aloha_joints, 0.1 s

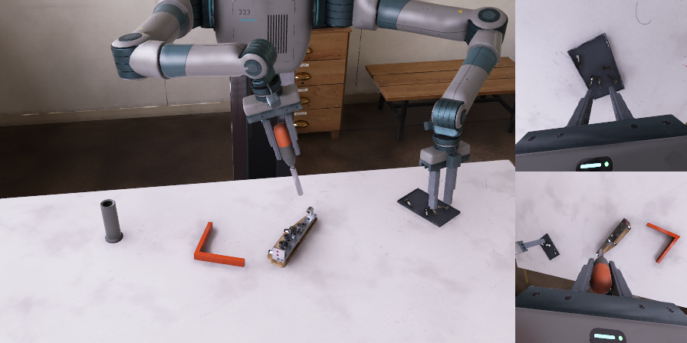R joints 93 15 -82 85 -81 85 68, 633 49 261, -4 27 -96, 3 -96 -27, 35. L joints 93 68 -113 104 -101 66 -117, 572 479 52, 12 5 -99, -41 91 0, 40. Torso joints 676. Base. Camera 1829 -33 1032, -82 1 -57, 1 100 -1
[1.629, 1.179, -1.979, 1.807, -1.768, 1.154, -2.039, 0.31, 1.622, 0.270, -1.426, 1.478, -1.407, 1.484, 1.187, 0.27, 0.676, 0.000, 0.000, 0.000]

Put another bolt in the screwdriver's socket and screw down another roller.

[1.628, 1.179, -1.979, 1.806, -1.768, 1.153, -2.039, 0.31, 1.623, 0.270, -1.425, 1.478, -1.406, 1.484, 1.187, 0.20, 0.676, 0.000, 0.000, 0.000]
